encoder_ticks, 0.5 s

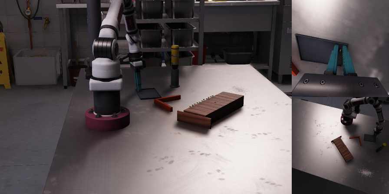R joints -74 46 100 -18 36 58, 139 406 16, 9 2 -100, -25 97 0, 12. Camera 49 -1636 621, 6 95 -30, 100 -6 -1
1207,2576,3187,1845,2457,2704,12

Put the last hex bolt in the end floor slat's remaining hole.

1208,2578,3187,1848,2454,2702,0
